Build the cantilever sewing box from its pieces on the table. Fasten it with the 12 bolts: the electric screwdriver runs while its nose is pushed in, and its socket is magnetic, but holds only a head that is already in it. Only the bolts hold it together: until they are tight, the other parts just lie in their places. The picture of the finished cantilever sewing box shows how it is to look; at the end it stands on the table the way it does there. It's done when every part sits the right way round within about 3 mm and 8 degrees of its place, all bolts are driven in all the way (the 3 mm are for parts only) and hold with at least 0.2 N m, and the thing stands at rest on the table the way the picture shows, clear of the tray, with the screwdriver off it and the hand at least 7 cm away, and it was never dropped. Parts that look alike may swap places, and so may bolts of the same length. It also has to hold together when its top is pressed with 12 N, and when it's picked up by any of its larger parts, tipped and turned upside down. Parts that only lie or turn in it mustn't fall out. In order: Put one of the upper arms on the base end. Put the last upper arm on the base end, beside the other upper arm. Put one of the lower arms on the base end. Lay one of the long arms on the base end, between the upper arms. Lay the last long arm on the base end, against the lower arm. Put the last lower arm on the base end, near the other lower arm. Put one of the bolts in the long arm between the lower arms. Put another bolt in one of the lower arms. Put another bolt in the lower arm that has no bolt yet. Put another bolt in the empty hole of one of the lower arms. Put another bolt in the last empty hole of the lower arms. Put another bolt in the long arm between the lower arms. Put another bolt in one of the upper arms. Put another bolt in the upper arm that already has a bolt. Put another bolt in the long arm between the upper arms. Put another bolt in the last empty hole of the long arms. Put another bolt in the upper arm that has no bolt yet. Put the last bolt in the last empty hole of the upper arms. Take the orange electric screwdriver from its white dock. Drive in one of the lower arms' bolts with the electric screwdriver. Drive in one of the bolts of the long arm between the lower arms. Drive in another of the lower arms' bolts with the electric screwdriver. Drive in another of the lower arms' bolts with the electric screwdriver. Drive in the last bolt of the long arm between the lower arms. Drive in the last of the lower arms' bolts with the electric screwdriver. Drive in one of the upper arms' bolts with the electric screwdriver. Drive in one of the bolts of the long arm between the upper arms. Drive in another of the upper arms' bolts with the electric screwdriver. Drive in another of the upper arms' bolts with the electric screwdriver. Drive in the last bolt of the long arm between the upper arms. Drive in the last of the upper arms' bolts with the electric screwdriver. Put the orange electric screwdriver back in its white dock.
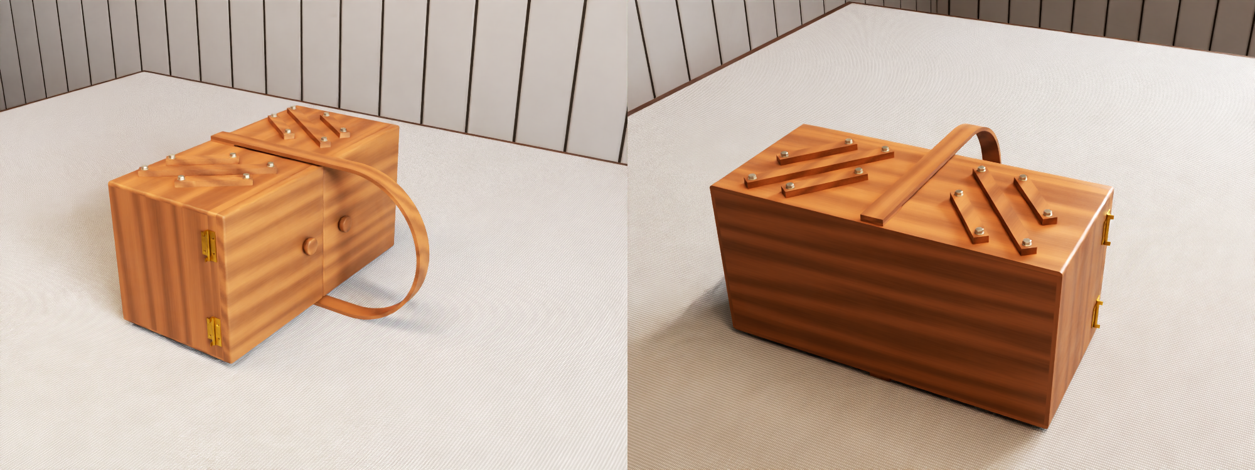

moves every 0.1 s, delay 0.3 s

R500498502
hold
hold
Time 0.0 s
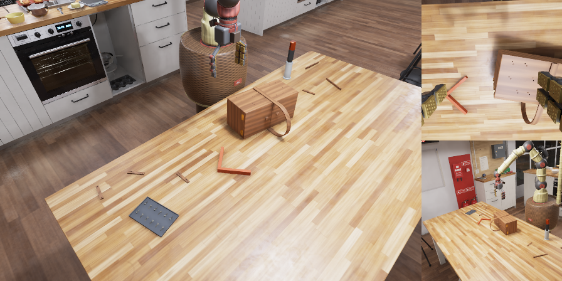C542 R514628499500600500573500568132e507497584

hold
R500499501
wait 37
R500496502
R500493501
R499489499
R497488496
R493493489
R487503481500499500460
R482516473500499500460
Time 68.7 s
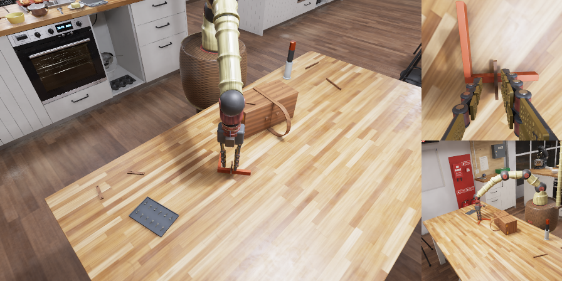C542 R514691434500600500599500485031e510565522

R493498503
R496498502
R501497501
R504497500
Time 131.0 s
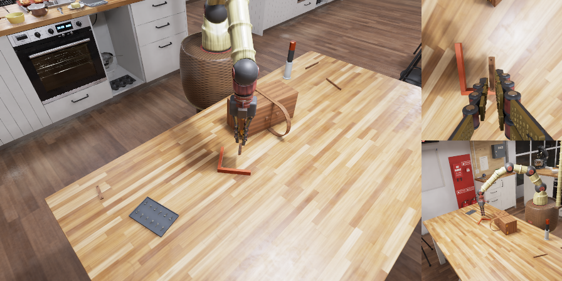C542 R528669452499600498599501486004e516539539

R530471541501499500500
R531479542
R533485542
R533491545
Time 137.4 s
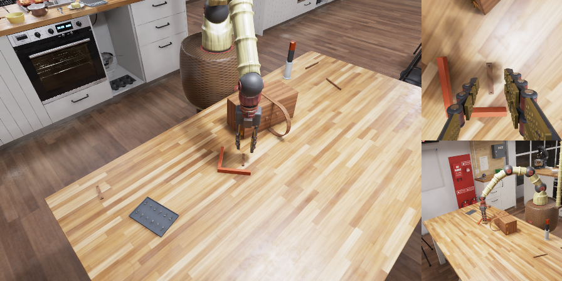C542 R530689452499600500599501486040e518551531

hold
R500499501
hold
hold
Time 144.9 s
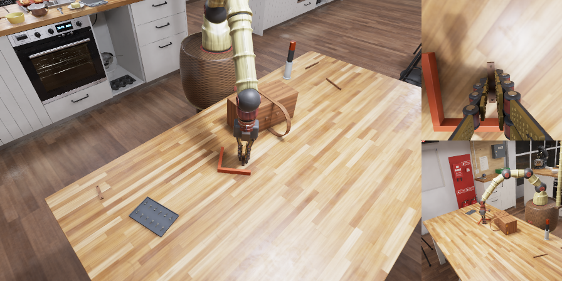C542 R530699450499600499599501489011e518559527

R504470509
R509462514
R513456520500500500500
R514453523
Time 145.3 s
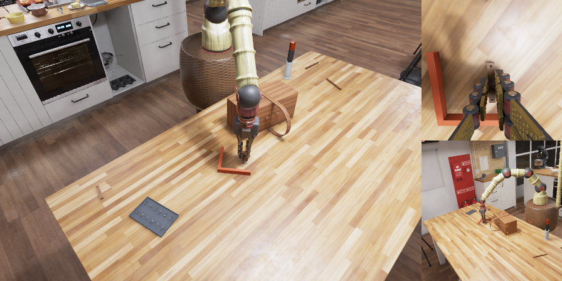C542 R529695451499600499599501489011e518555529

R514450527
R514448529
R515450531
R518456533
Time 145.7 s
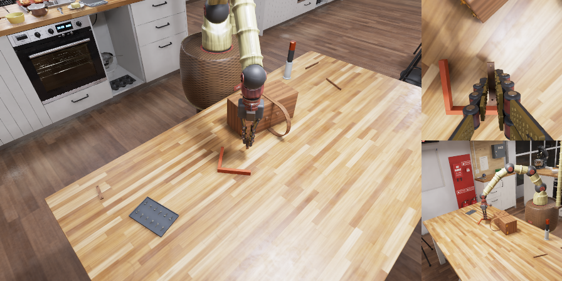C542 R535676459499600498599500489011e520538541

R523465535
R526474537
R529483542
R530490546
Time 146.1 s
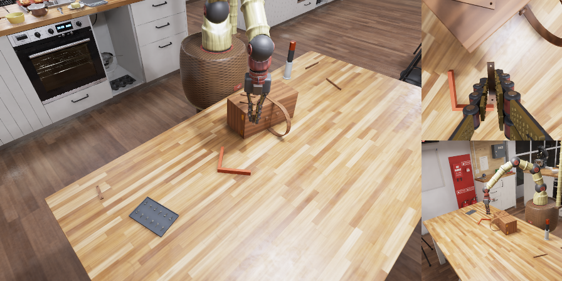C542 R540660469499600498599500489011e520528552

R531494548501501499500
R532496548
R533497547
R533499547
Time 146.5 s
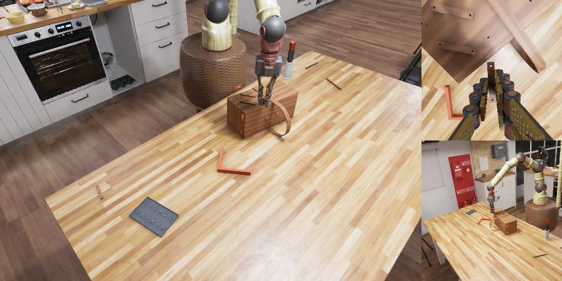C542 R551652485499600498599501489011e524520565

R533500548
R532500548
R528503543
R522507535
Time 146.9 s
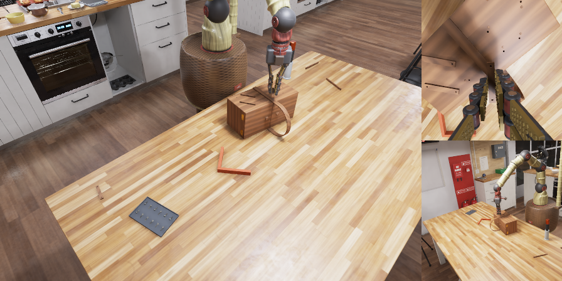C542 R564651504499600498599501488011e527515576

R515511523
R509513513501501500500
R503511505
R500508501
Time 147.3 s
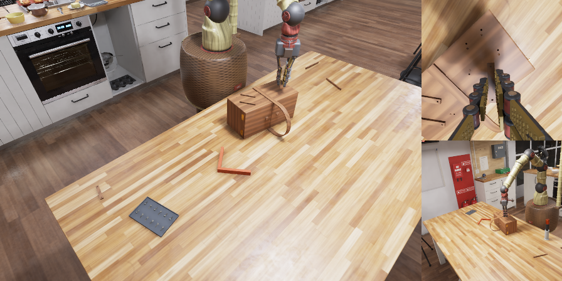C542 R576653521499600498599501488011e530513584

R499503500
hold
hold
hold
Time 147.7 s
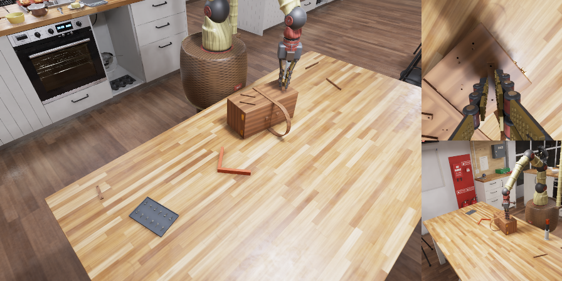C542 R578658524499600499599501487011e532515583

hold
hold
hold
hold
hold
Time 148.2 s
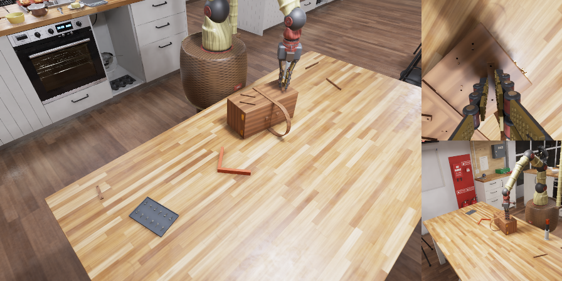C542 R578658525499600499599501487011e533515583

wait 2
R499499500
R499501499
R498503498
R498504499
R499504500
hold
R500501500
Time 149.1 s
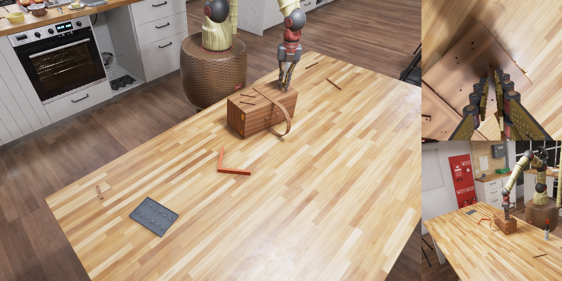C542 R578659524499600499599501487011e533516582

R499501500
R499501500
R499501500
R499501500
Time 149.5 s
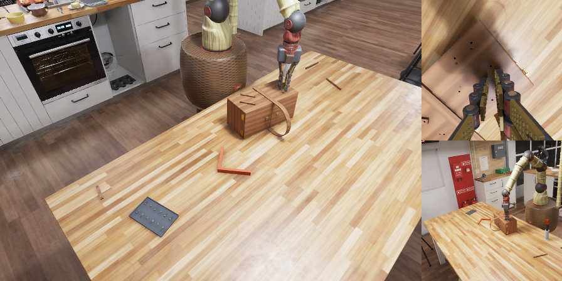C542 R579661524499600499599501487011e534516581

hold
hold
hold
hold
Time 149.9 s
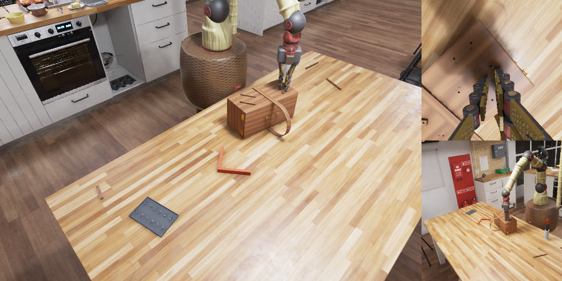C542 R579661524499600499599501487011e534517581

hold
hold
hold
R499501501499501499514
R499501501499501499508
R499501500500500500500
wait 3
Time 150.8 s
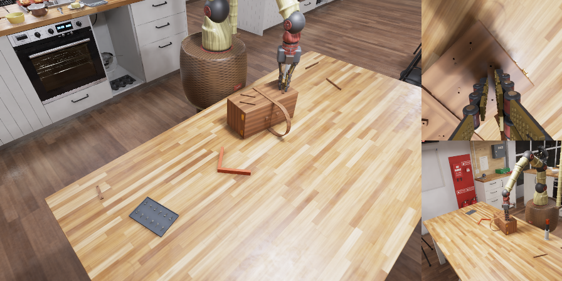C542 R579661524500600499599500486011e534517581

hold
hold
hold
hold
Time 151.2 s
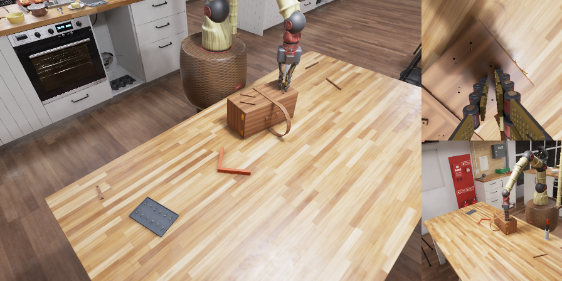C542 R579661524499600499599501487012e534517581

hold
hold
hold
hold
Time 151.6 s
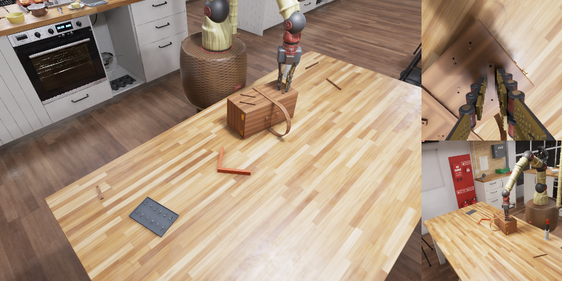C542 R579661524499600499599501487018e534517581

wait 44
R498498501
R498495501
R500489502
R503483503
R510481509500499500500
R519484515500497500540
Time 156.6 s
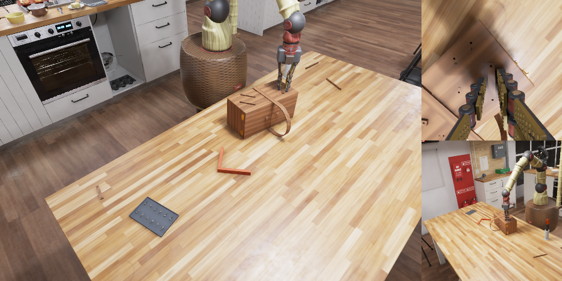C542 R578661524499600499599501487019e533516582

R530491524500495500540
R538498530500495500540
R542505533500494500540
R544509533500494499540
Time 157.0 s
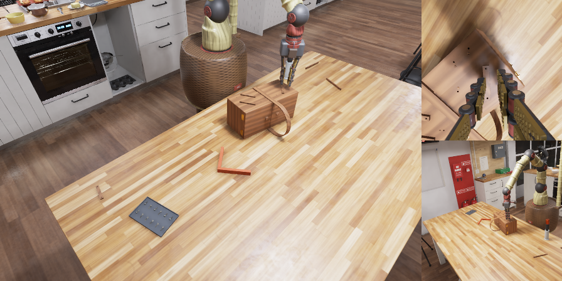C542 R583655527499600499599501488019e533514585

R543513533501494499540
R543514533501494499540
R543514533501493499532
R543513534501493499500
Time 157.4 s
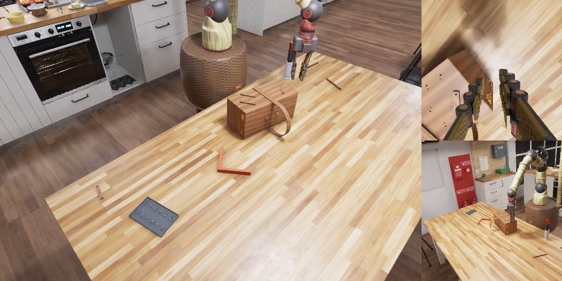C542 R599656540499600498600501497029e541516589

R543515537501494499500
R543516538500494498500
R542518539500494498500
R542516537501494499500
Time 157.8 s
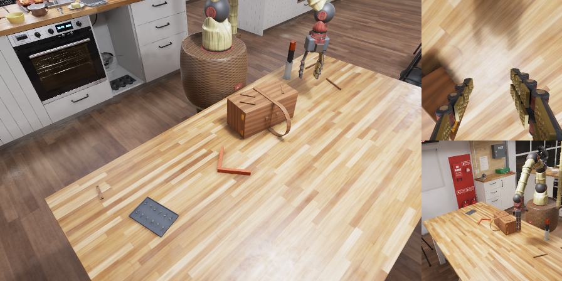C542 R617662553498600499600502506065e553520591

R543515536501494499500
R545515535501494499500
R544517535500494499500
R544518533500493499500
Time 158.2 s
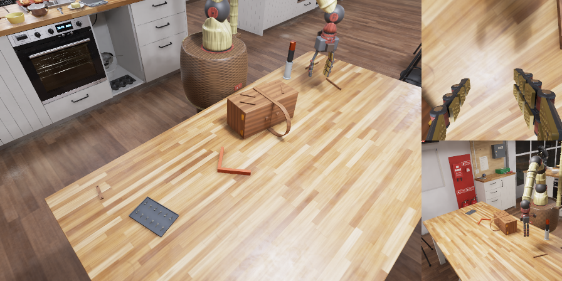C542 R637670570498600499599502515070e568529597

R543519533501493498500
R543517534501494498500
R537517531501495498500
R531518527500495499500
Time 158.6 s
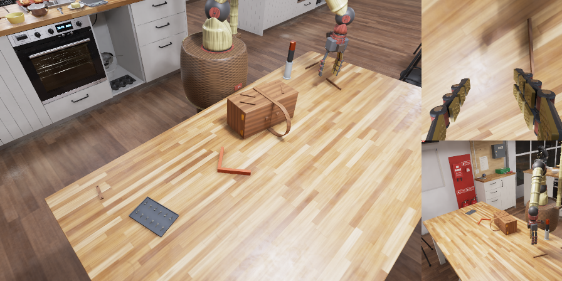C542 R653677583498600498597502522070e579537601

R522518519
R514516512500498499500
R505512505
R500508502
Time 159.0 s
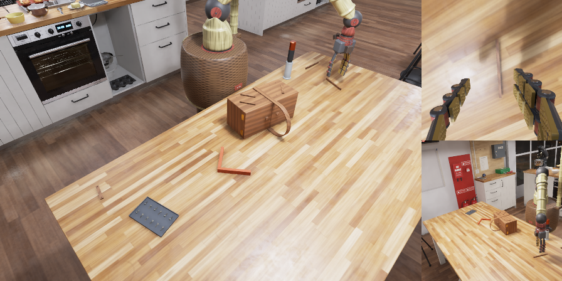C542 R669685595499600498595502530070e590547607

hold
R498501500
hold
R499499500
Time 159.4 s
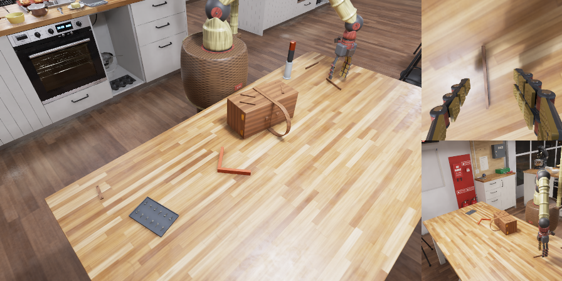C542 R673691599499600498595501532070e594553608

hold
hold
hold
hold
hold
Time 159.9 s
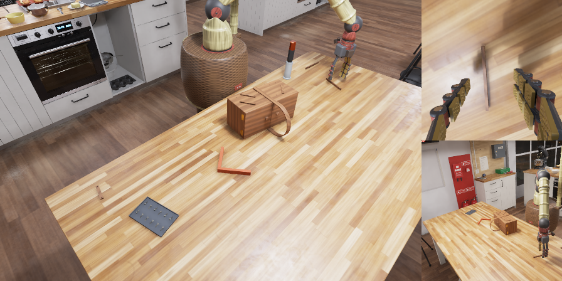C542 R673691599499600498595501532070e594553608

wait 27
R498498500
R494498498
R488498494
R478498489
R469497484501499499460
R460497480
R456498476
R459499477
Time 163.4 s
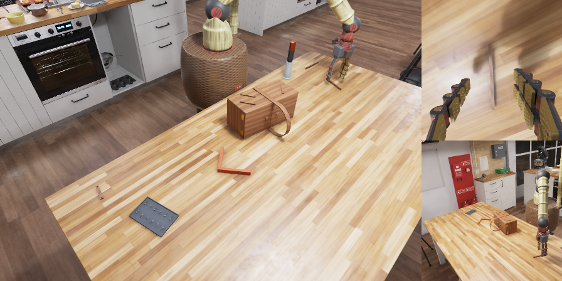C542 R669691596499600498595501532070e592551607

R465500480
R476500486499500501500
R484501491
R492500496
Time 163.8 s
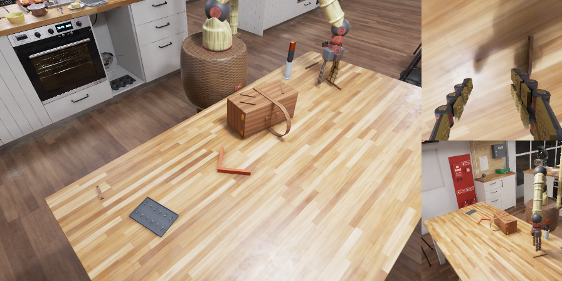C542 R651691586501600500595499532053e582543601

R496499499
hold
hold
hold
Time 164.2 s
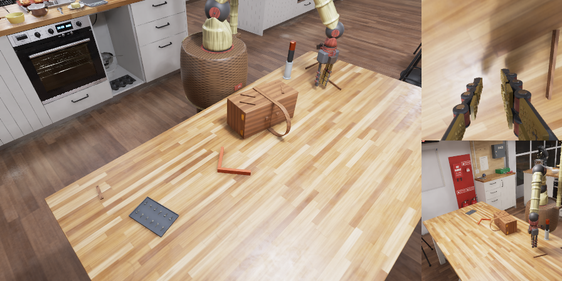C542 R645692583500600499595500533030e580542599

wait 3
R500498501
R505498502
R512499505
R523500509
R533500512
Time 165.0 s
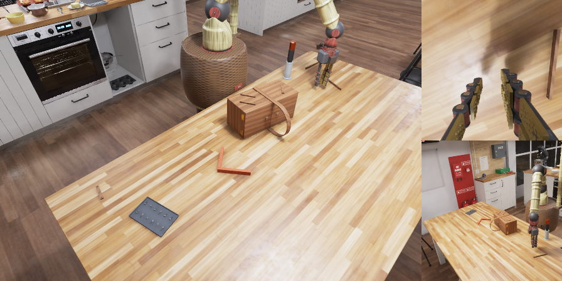C542 R646692583500600499595500532030e581542600

R542498514
R545497515
R549495517
R551495518
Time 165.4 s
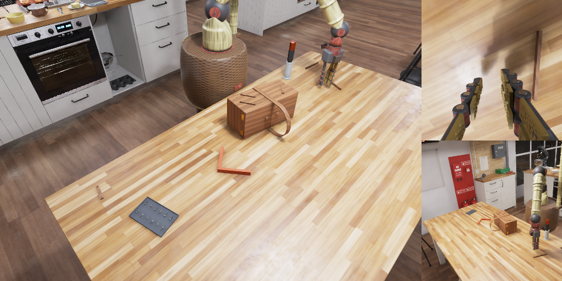C542 R654692586500600499595501532030e585546601

R552496519
R550498519
R544499517
R536499514
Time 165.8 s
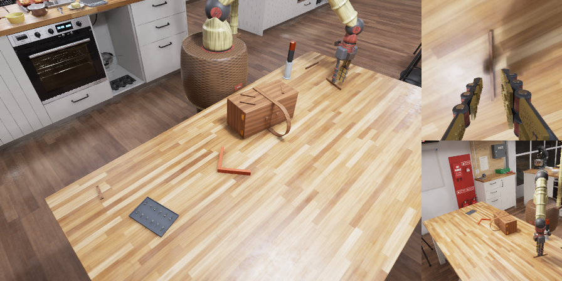C542 R674692593499600499595501532030e595555605

R525497510
R516496506
R507497502
hold
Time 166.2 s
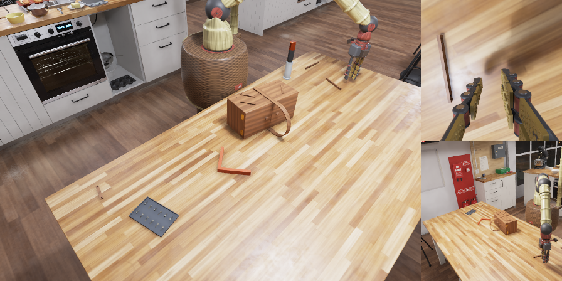C542 R693692600499600499595502532030e604567609

hold
hold
hold
hold
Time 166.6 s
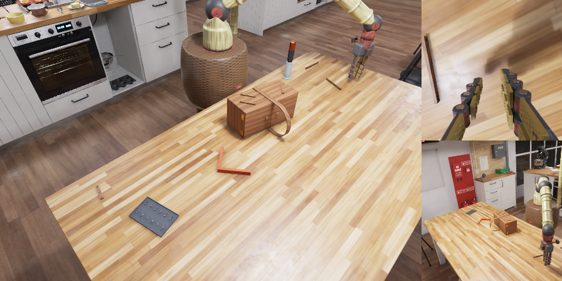C542 R698692602499600499595501532030e606571610

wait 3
R493498499
R486499497
R475500495
R467502494
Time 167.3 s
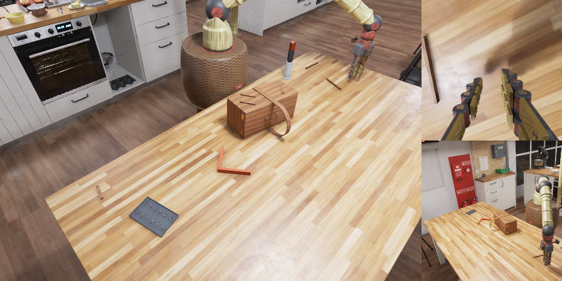C542 R698692602500600499595501532030e606571610

R463501494
R463501494
R465501494
R466503494
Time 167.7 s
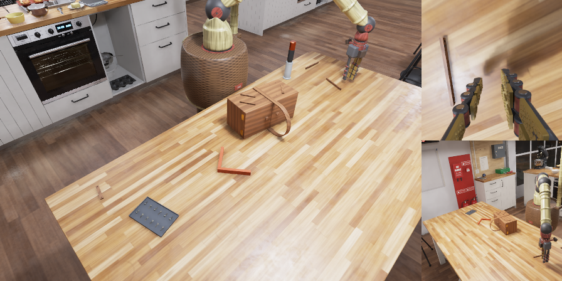C542 R688693599500600499595500532030e602564609

R475505495
R485506498
R497506500
R503505502
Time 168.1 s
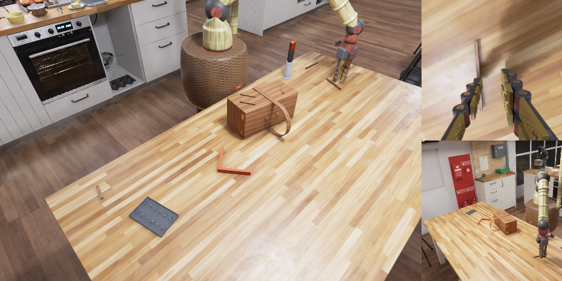C542 R674694597500600499595500532030e596556607

R507502502
R507499502
R504497501
hold
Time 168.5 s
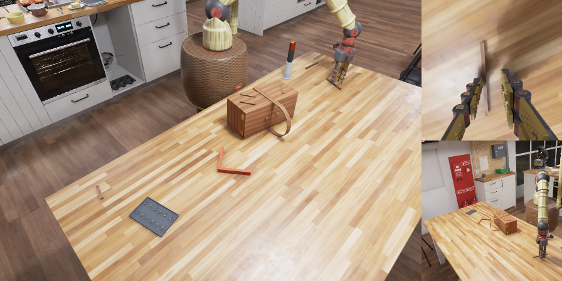C542 R674698597500600499595501532030e596557607

R497498500
R495498499
R493498498
R493497498
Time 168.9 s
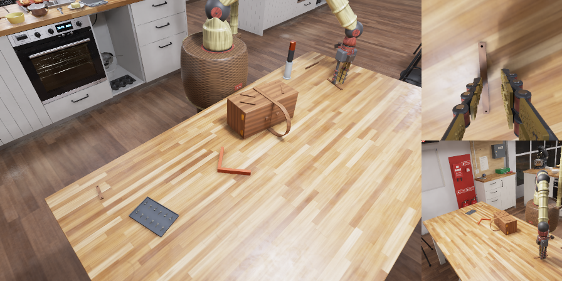C542 R675697597500600499595501532030e597558607

R495497499
R497497499
hold
hold
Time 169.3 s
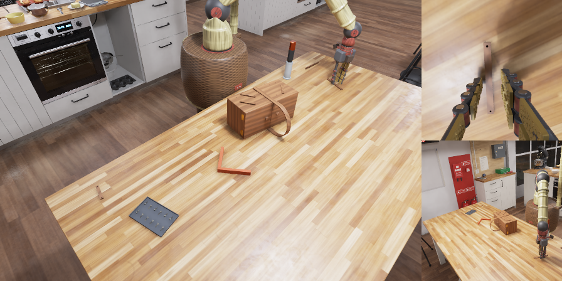C542 R673697597500600499595500532030e596557607

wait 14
R498499500
R497501500
R496503499
R496503499
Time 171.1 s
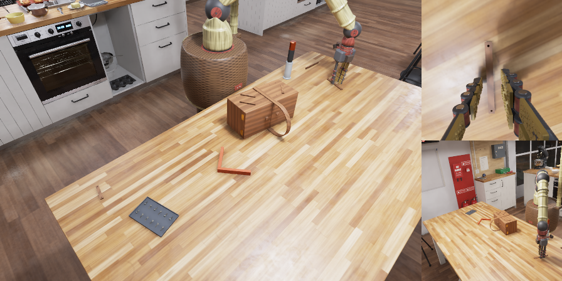C542 R673697596500600499595500532030e596557607

hold
R498501500
R499501500
R498501501
